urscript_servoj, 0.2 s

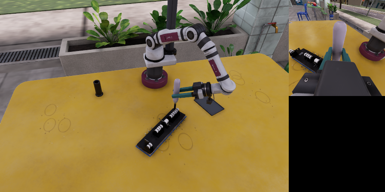R joints -30 56 81 -84 134 107, 320 33 162, -39 -85 -35, -91 42 -1, 30. Camera 1053 -237 860, -73 11 -68, 18 98 -2
servoj([-0.5276, 0.9841, 1.4070, -1.4682, 2.3308, 1.8606])
rq_move(160)

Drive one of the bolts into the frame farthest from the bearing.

servoj([-0.5304, 0.9779, 1.4175, -1.4513, 2.3149, 1.8753])
rq_move(255)
